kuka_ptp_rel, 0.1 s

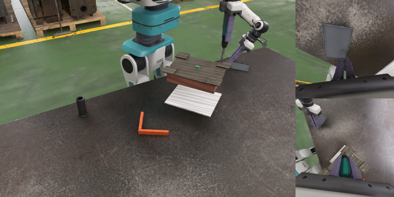R joints 103 17 -90 73 -80 95 6, 532 -70 326, 3 3 -100, 77 -64 1, 27. L joints 57 40 -72 66 -85 92 59, 434 242 44, -40 -31 -86, 60 -80 1, 8. Torso joints 408. Base. Camera 1045 -1125 802, -56 58 -59, 72 69 0

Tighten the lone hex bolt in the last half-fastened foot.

R: GRIP(0.0)
L: GRIP(9.0)
